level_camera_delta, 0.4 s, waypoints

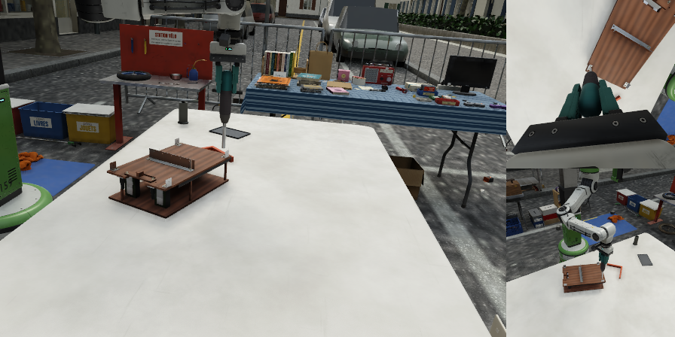R -60 219 1167, 1 100 -4, -99 0 -14, 32. Base. Camera 1266, 2 36 93, 100 -7 0

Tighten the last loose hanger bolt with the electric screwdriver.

R500515501500500500468
